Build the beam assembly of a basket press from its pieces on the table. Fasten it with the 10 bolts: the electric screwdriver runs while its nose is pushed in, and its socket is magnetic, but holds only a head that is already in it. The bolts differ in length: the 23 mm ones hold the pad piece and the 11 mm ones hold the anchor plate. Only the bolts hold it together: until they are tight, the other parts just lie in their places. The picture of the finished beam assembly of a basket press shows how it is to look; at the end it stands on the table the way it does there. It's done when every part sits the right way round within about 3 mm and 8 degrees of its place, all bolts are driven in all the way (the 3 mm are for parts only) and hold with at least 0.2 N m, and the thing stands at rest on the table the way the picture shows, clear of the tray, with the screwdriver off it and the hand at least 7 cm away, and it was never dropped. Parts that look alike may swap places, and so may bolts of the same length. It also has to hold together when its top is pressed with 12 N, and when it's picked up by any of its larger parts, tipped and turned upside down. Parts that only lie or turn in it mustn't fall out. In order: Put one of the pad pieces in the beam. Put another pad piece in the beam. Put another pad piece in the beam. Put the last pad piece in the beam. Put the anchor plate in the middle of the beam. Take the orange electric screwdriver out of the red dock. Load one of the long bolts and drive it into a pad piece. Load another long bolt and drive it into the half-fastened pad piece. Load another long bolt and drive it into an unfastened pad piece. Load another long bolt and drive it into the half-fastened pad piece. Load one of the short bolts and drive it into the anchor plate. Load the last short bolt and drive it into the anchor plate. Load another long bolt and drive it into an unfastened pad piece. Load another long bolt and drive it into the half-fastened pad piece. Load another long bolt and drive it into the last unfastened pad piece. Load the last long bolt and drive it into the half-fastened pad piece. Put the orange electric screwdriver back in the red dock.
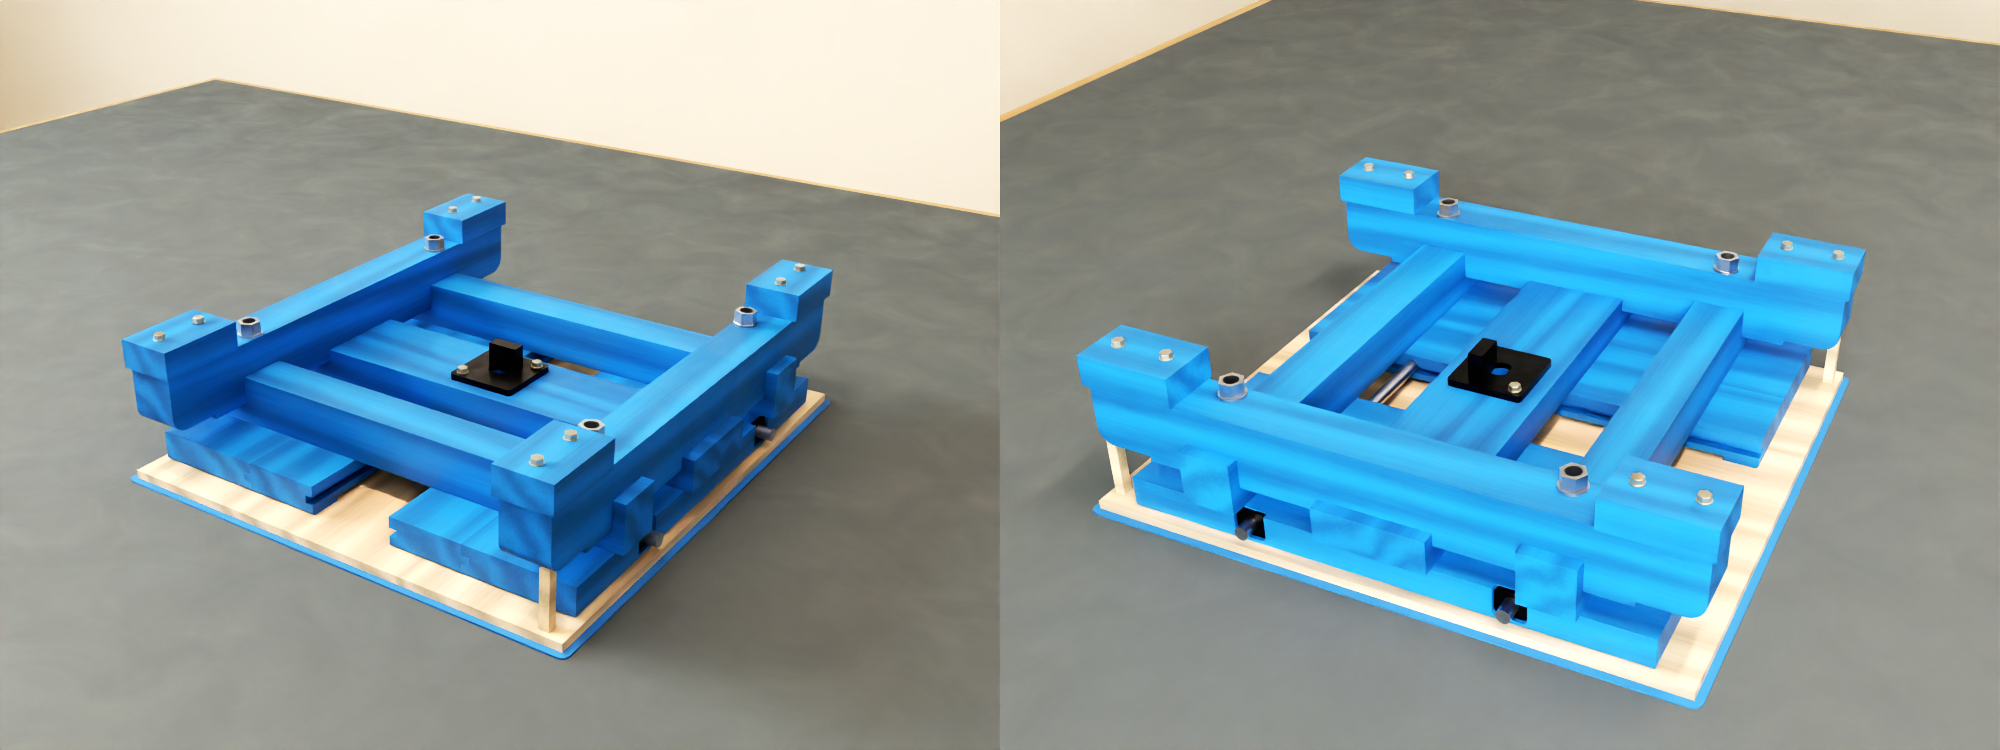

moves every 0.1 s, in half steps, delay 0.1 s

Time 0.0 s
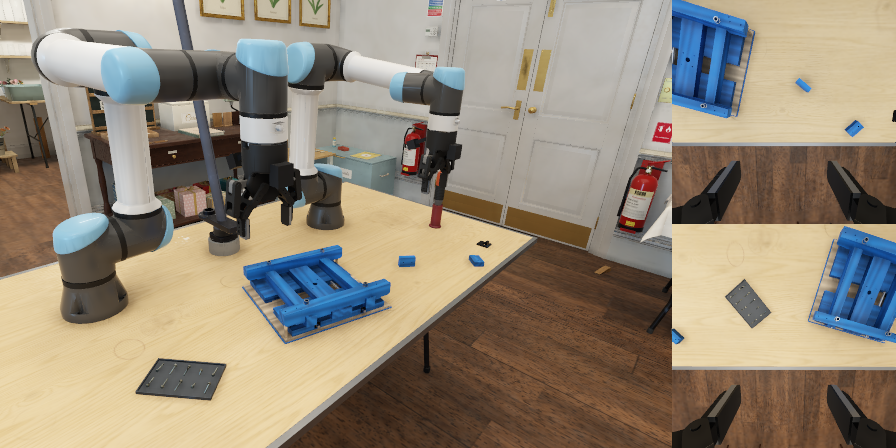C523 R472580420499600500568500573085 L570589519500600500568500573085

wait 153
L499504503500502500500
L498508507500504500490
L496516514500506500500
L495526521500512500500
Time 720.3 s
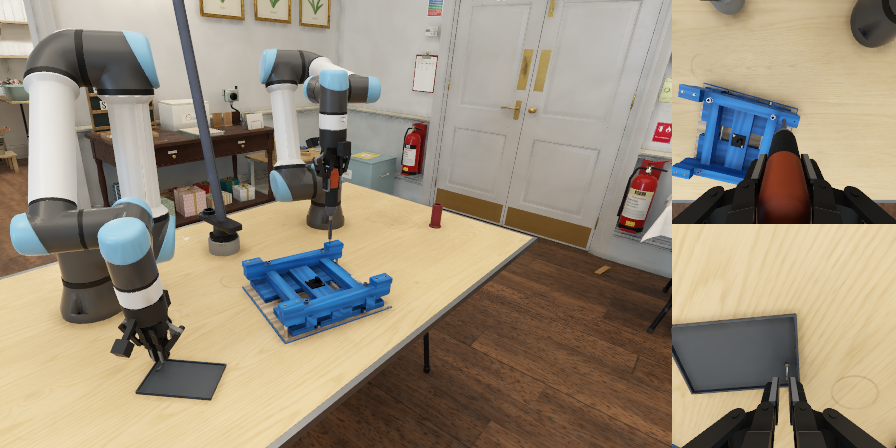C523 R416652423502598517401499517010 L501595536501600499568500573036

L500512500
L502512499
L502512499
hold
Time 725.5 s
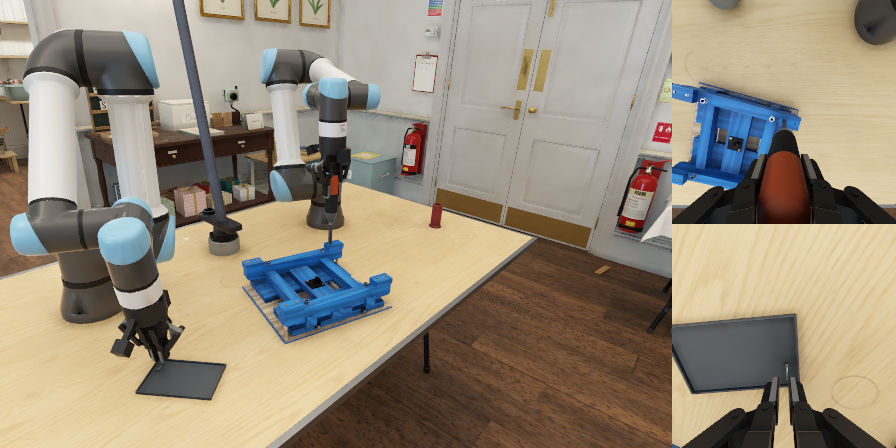C523 R416652423502598517401499517010 L501599536502600499568500573036

L500508500
hold
hold
hold
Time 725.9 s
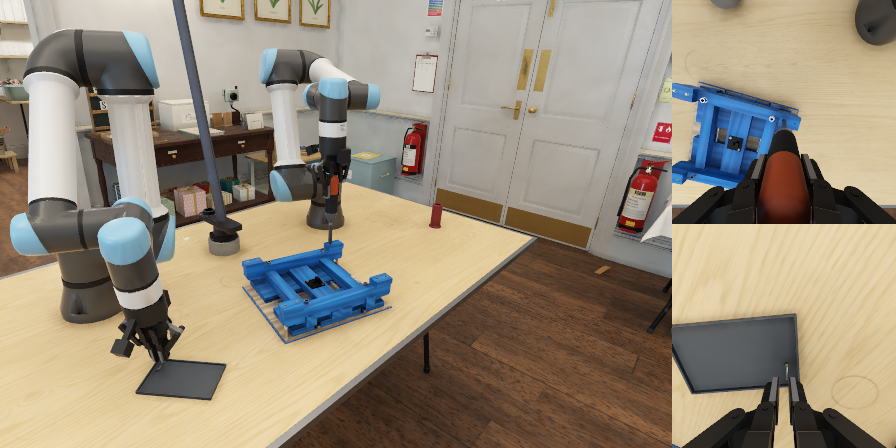C523 R416652423502598517401499517010 L501599536502600499568500574036

hold
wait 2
R500502500
R499508503
R499512503
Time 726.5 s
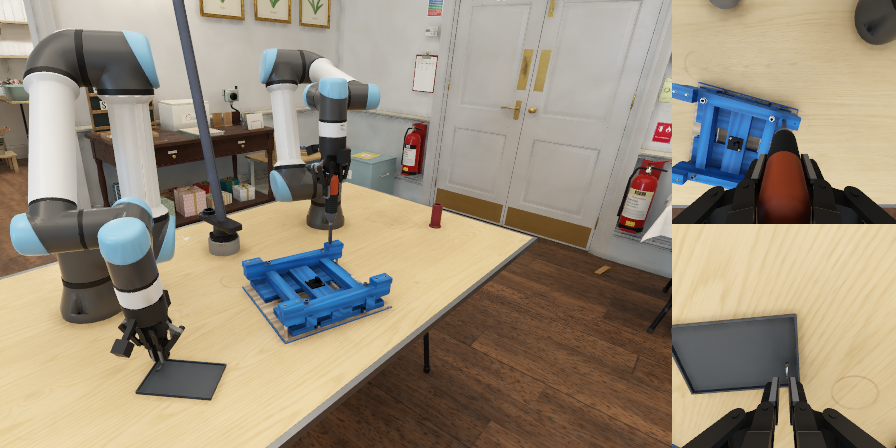C523 R416652423502598517401499517010 L501599536502600499568500573036

R499512503
R499512503497498499500
R499510503
R498508501500500500500
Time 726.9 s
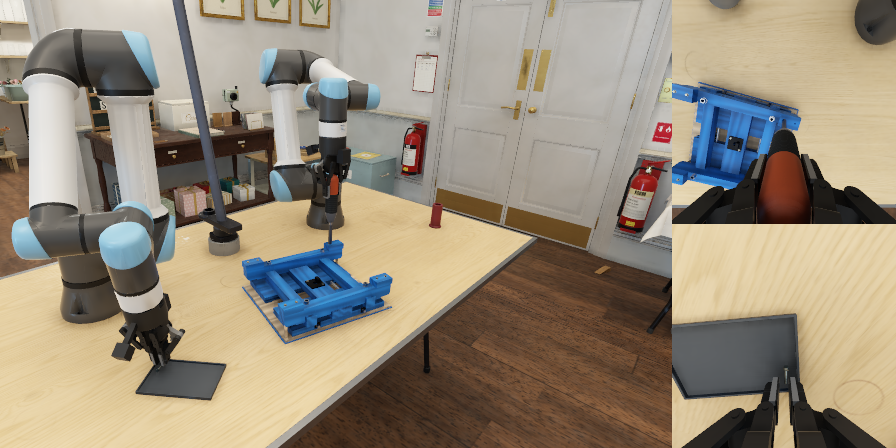C523 R416655423502599517401500516010 L501599536502600499568500573036

R499506498
R502504499
R504504501
R506504500500498500500
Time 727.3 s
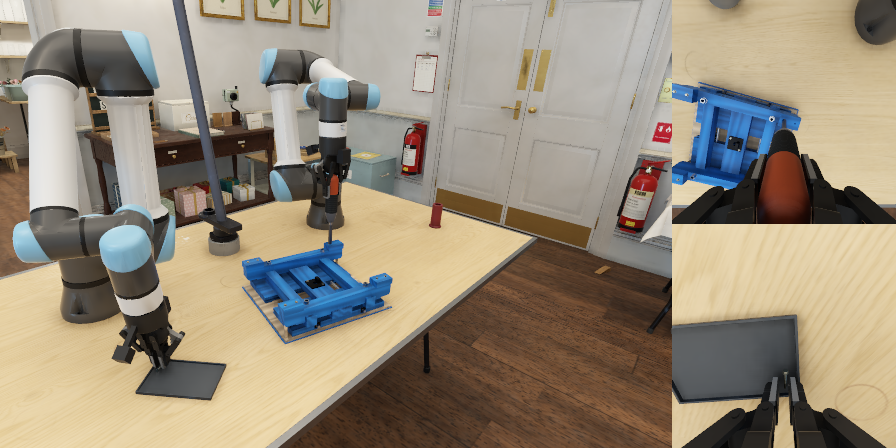C523 R416656423502599517401499516010 L501599536502600499568500573036

R506502500500494500500
R506502500500490500500
R504502501500486500500
R504500499500486500500
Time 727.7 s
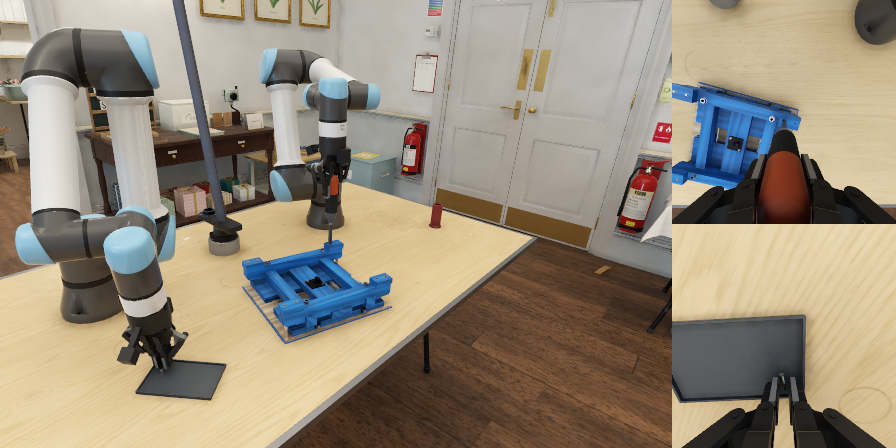C523 R417657423501599517401499510010 L501599536502600499568500573036

R504500499500486500500
R503500501498486501500
R498500501492490501500
R496500501485494499500
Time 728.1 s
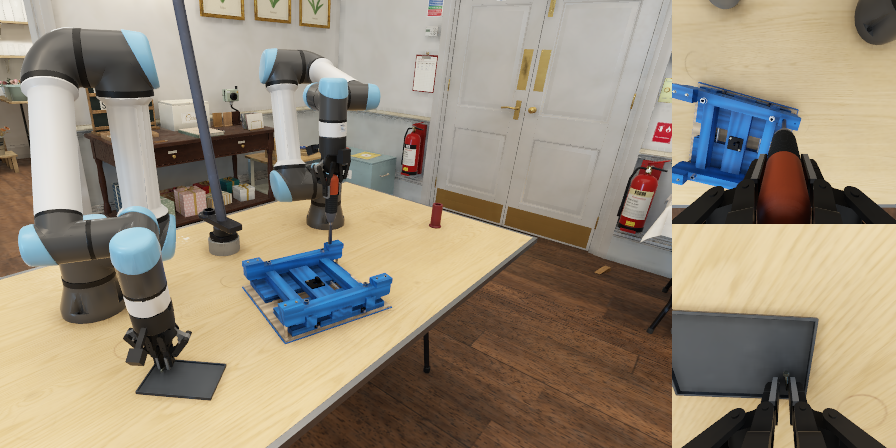C523 R418656423499599516400499500010 L501599536502600499568500573036

R499502503477494500500
R501504502475492500500
R501504502485496499500
R498504501
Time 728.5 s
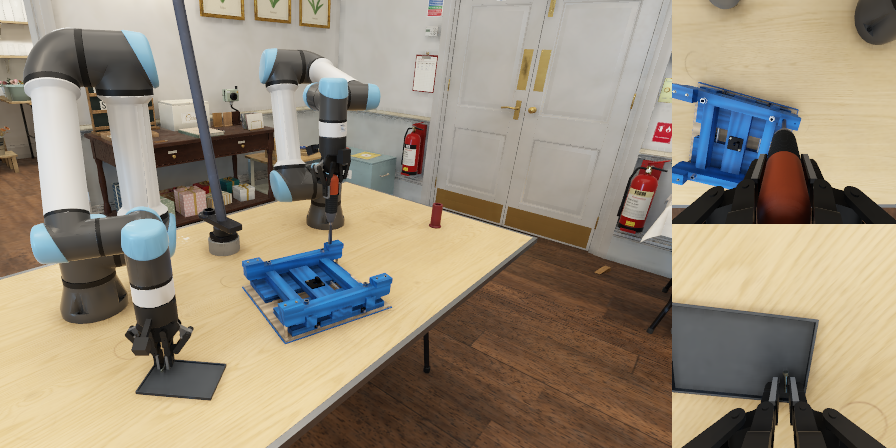C523 R417657423499600500400499495010 L501599536502600499568500573036

R500502500
hold
hold
hold
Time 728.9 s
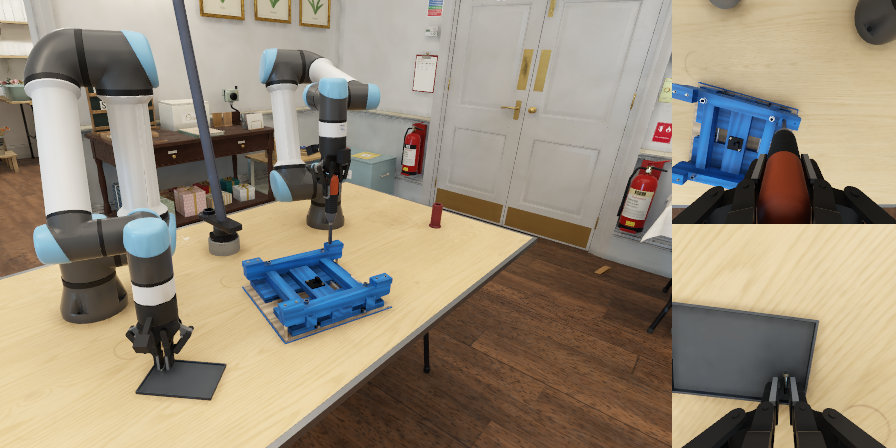C523 R417657423500600499400500495010 L501599536502600499568500573036

hold
hold
hold
R500502500500500500503
R500502500500500500497
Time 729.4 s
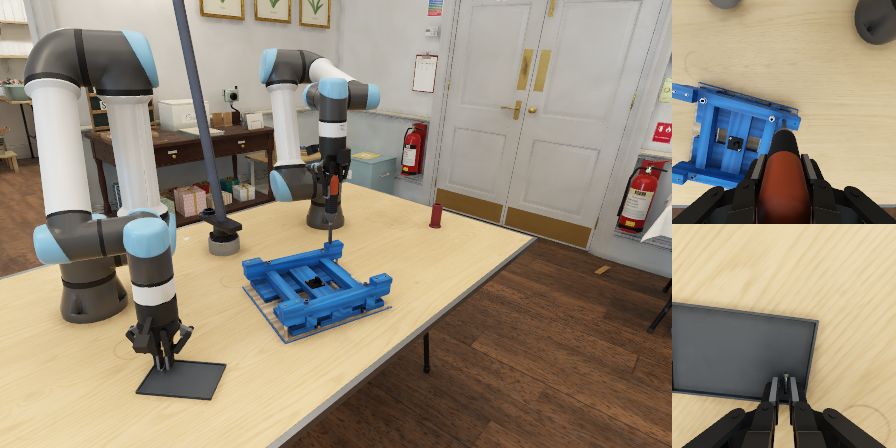C523 R417657423500600500400499495013 L501599536502600499568500573036

R500502500500500500494
R500498500
R500502500
hold
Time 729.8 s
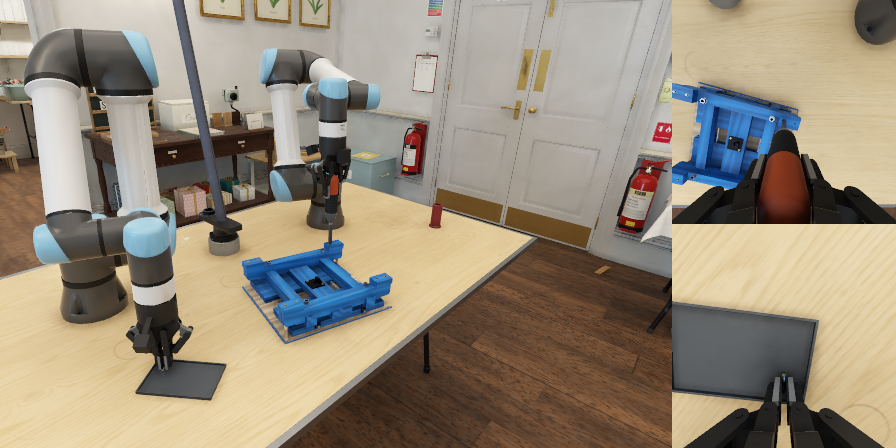C523 R417657423500600500400500495005 L501599536502600499568500573036

R500500500
hold
hold
hold
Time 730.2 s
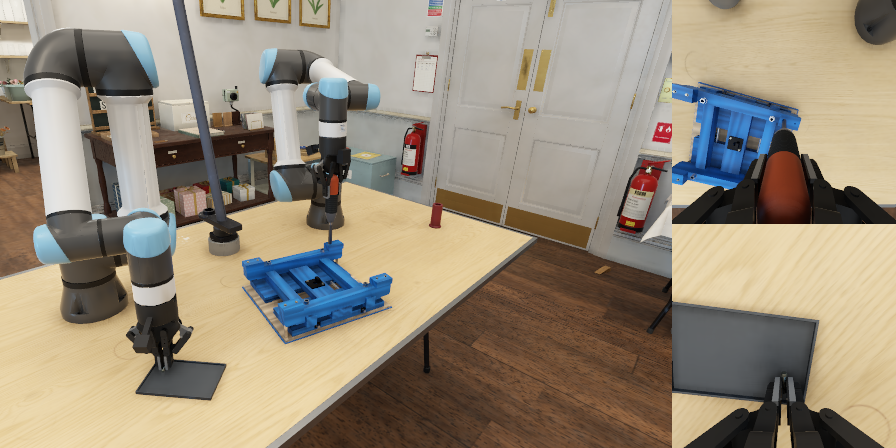C523 R417657423500600500400500495005 L501599536502600499568500573036

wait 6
R502500499500500500495
hold
hold
hold
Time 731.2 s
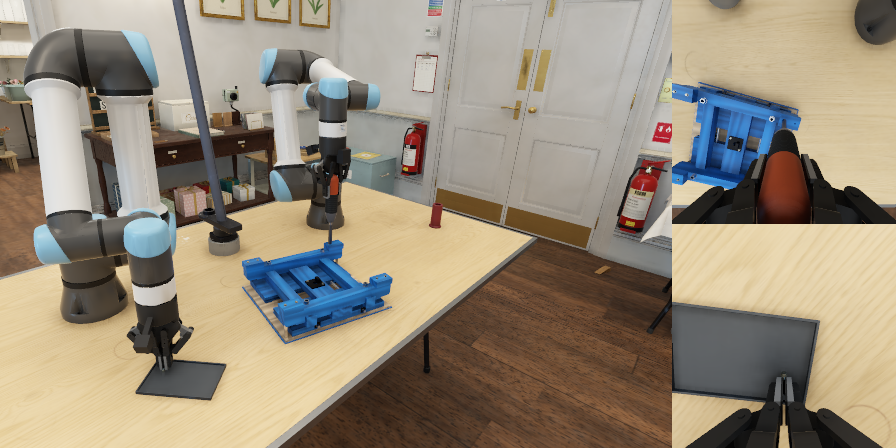C523 R418657423500600500400500495002 L501599536502600499568500573036

hold
hold
hold
hold
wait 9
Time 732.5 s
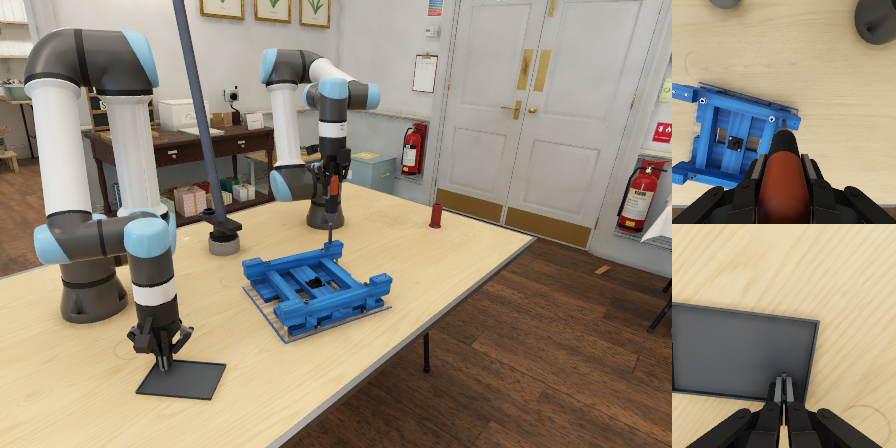C523 R418657423500600500400500495002 L501599536502600499568500573036

hold
hold
hold
hold
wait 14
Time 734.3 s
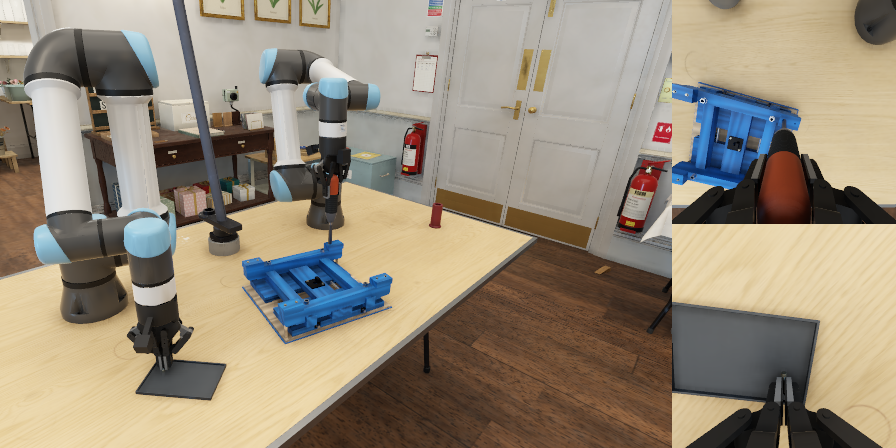C523 R418657423500600500400500495002 L501599536502600499568500573036

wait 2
R500498500
R500492500 L500504500
R500482500504508501500 L498494501
R501472502511518500500 L497482499
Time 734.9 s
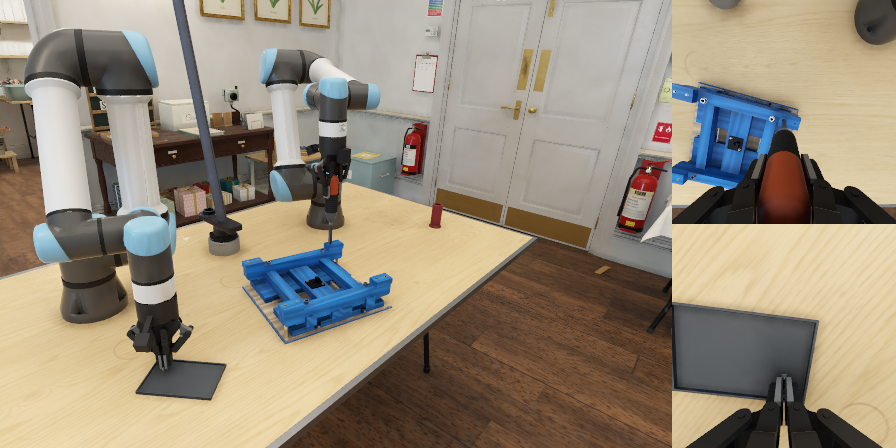C523 R418655423499600501400499497002 L501598536502600498568500573036

R503466503519534500500 L494468489
R505464507528550501500 L488450479
R508466510535560503500 L478444461
R512468511538566506500 L465446444
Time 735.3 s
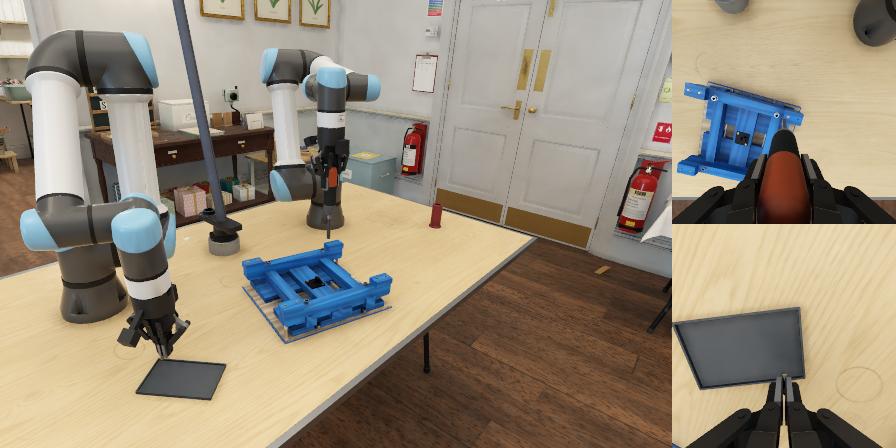C523 R419648425502598518405496530002 L498589532502600498568500573036

R517472513541570509500 L456452429
R521476516543570513500 L452458417
R521480518542568517500 L450468414
R523484517543566521500 L450472412
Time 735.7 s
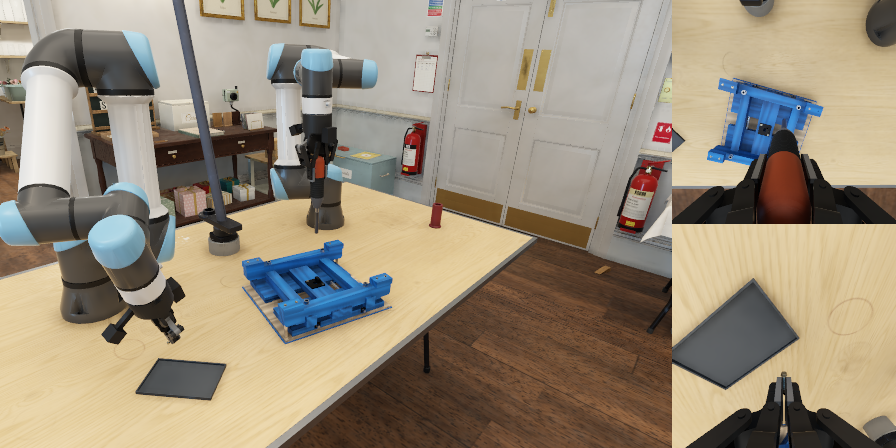C523 R423642428509590543434473570002 L488580514502600499568499573036

R525488517544564523500 L448478414
R526490519545566526500 L447480410
R526490520546564528500 L450484412
R526492520547560530500 L452486411
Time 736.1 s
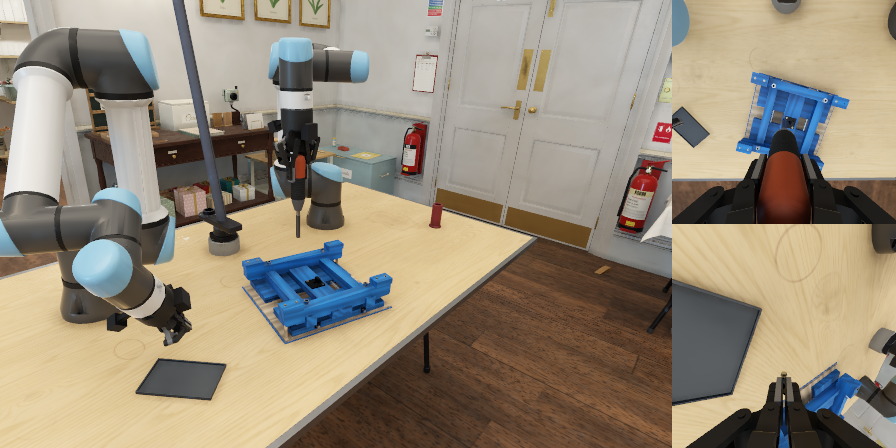C523 R428639433518575563480440577002 L477576495502600499568499573036

R528494520547558532500 L451490409
R528496520549558536500 L449494410
R526496519549554538500 L450498412
R528498518552554539500 L448498408
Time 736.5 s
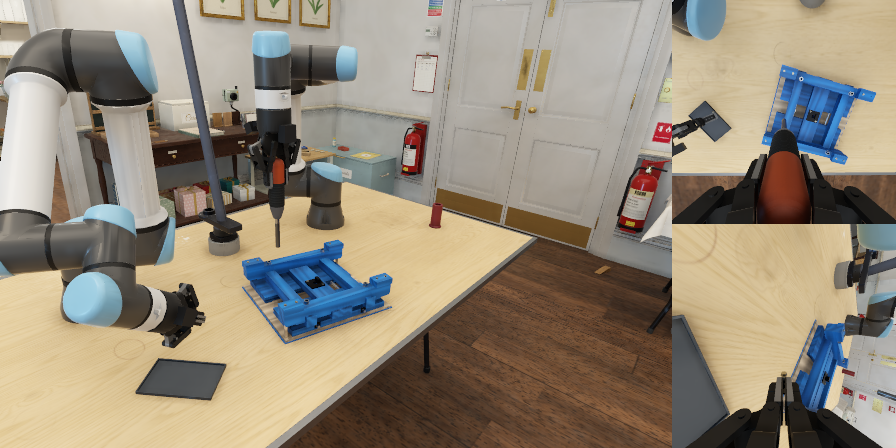C523 R434638437530558576528419551002 L466575475502600499568500573036

R528500518553552541500 L449504410
R528500518555548542500 L450510414
R528500518556546544500 L454522419
R528500518558544545500 L463534432
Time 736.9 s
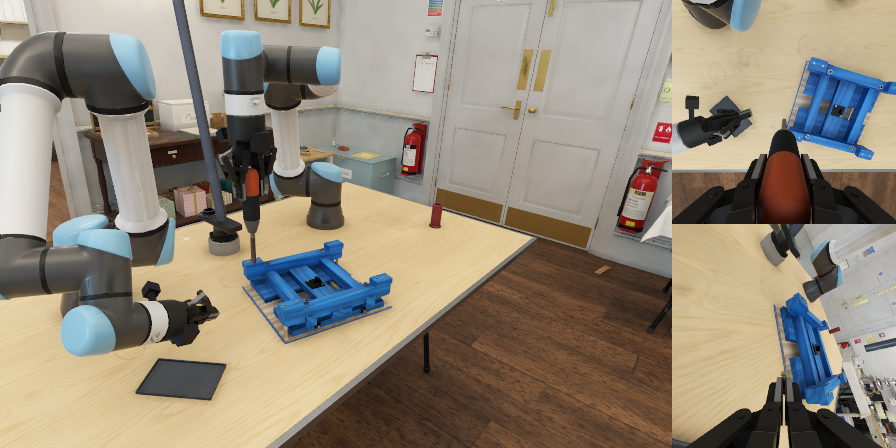C523 R440638441543539582565424502002 L456577456502600499568499573036

R528500518558544545500 L472540451
R528500518560540544500 L480542469
R525500517560536544500 L493530486
R523498517560534543500 L499520496
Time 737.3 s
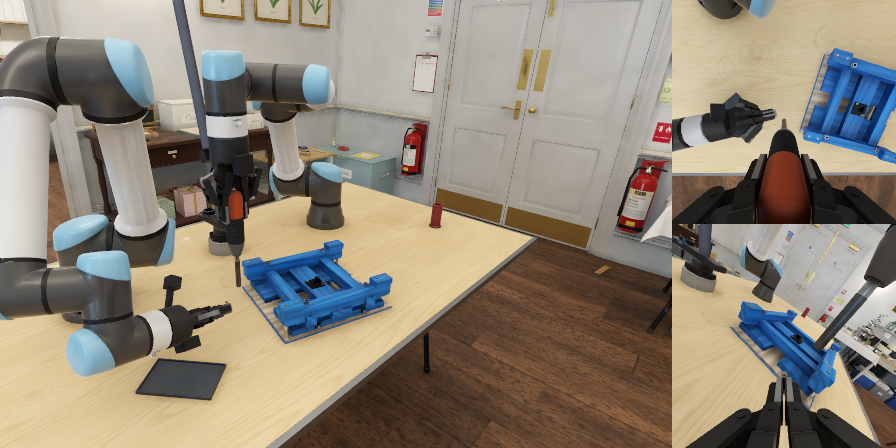C523 R446638445557520580579461453002 L451586449502600499568500573036

R520494514551528537500 L500506500
R517490511542522530500 L500502500
R511488507528514520500
R506488504514508510500
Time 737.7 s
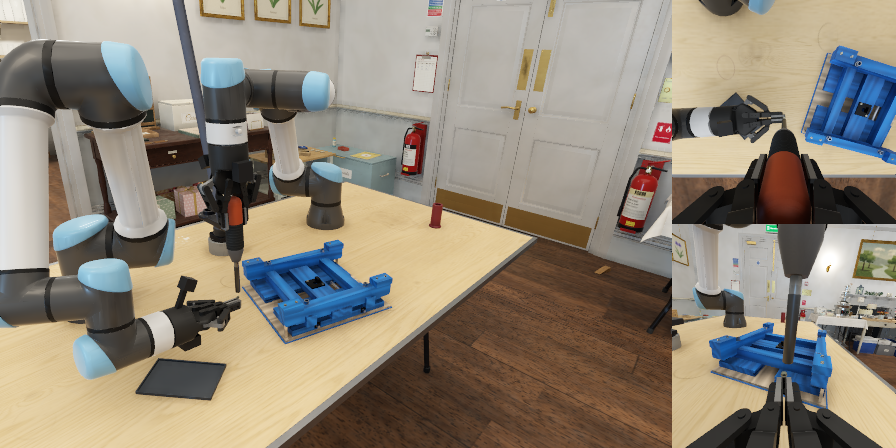C523 R450636447566510574575497434002 L451587449502600498568500573036

R503492501506504504500
hold
hold
hold
hold
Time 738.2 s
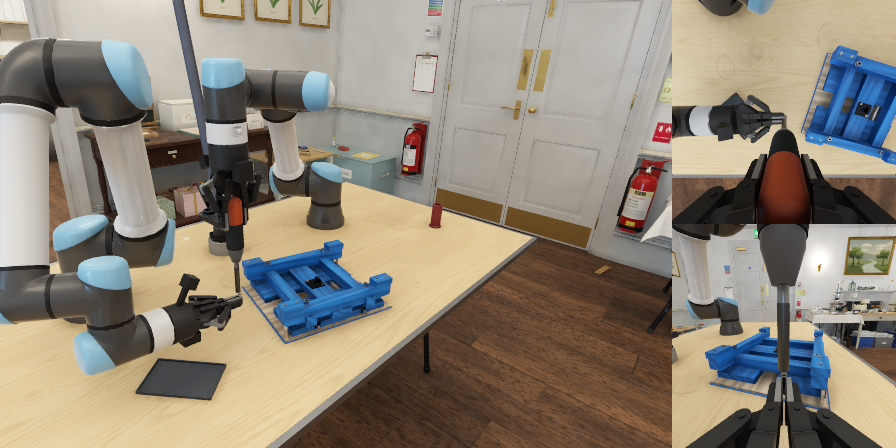C523 R450635447567509573574501432002 L451587449502600498568500573036

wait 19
L501498502
L503500503
R500498500 L506500504
L503502503
L500504500
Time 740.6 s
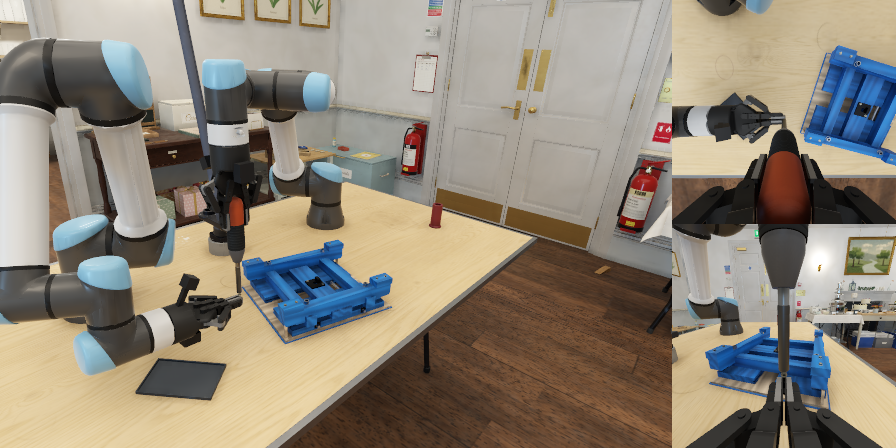C523 R450634447567509573574501432002 L452588449502600498568500573036

L500508500
L500508500
L500508500
L500512500
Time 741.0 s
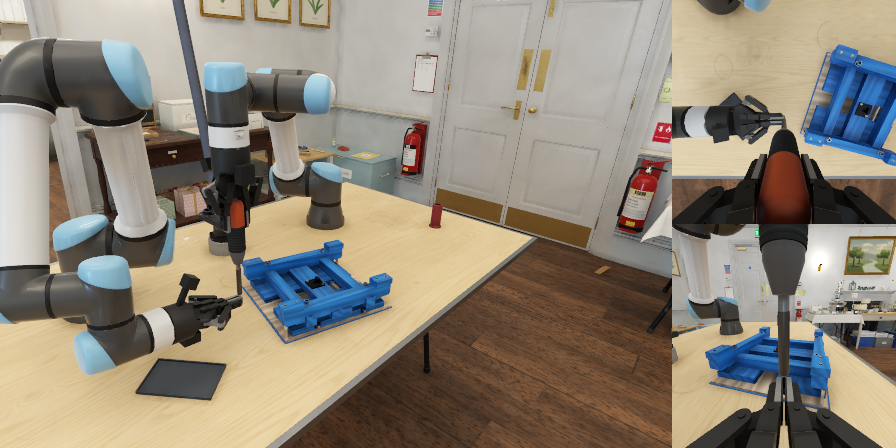C523 R450635447567510573574501432002 L452589449502600498568500573036

L500512500
L500512500
hold
L500506500
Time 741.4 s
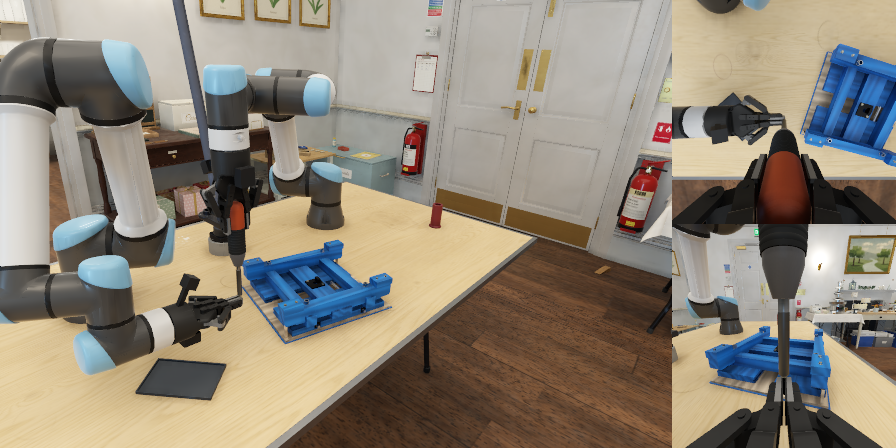C523 R450635447567510573573501432002 L452591449502600498568500573036

L500500500
L500498500
hold
hold
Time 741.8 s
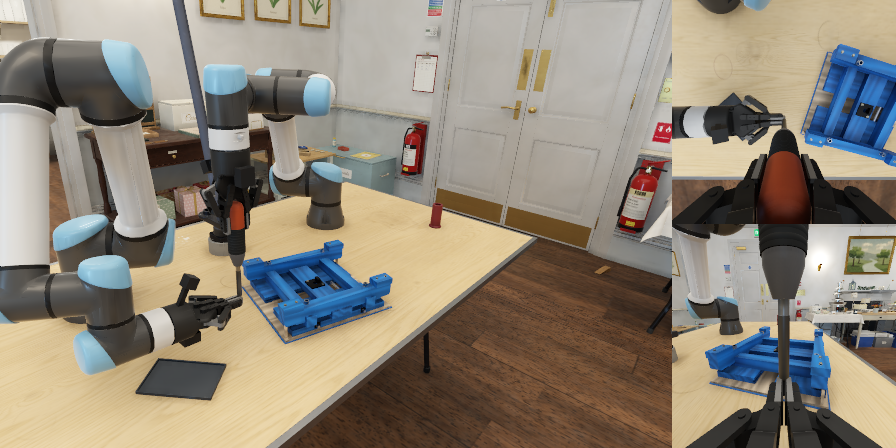C523 R450635447567510573574501432001 L452590449502600498568500573036

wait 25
L500498500
hold
hold
R500500500500500500514
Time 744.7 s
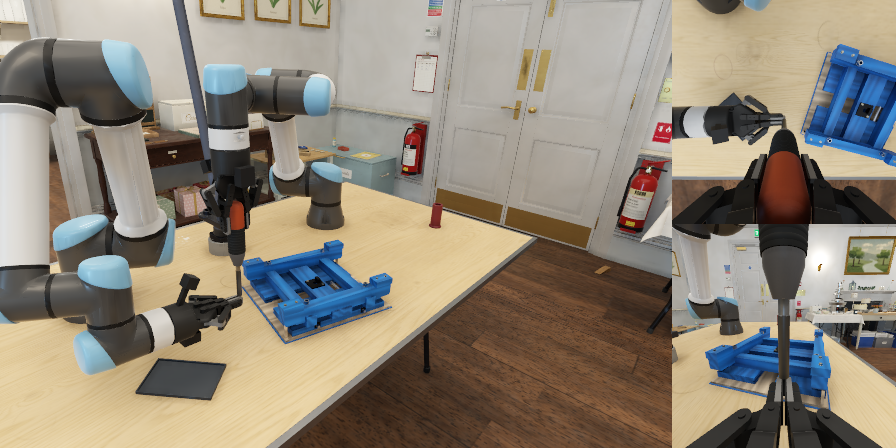C523 R450635447567510573574501432001 L452590449502600498568500573036

R500500500500500500510
L500498500
hold
hold
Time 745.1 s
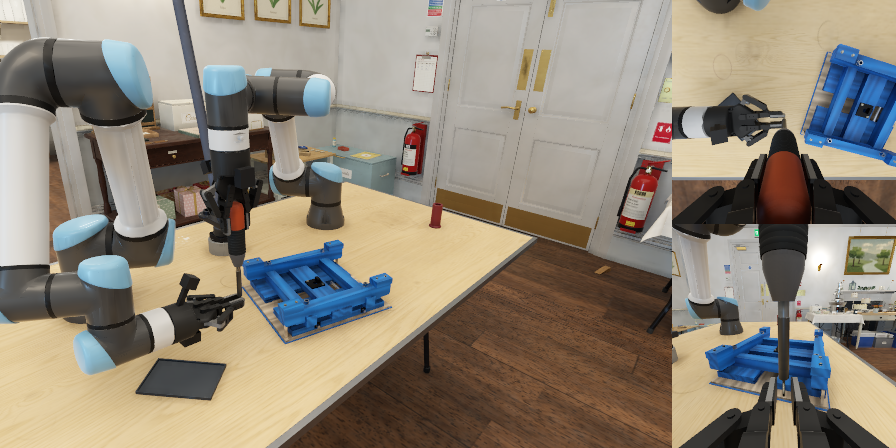C523 R450635447567510573574501432016 L452590449502600498568500573036

hold
R497500499 L500494500
R494500496 L500492500
R490498489 L501486502
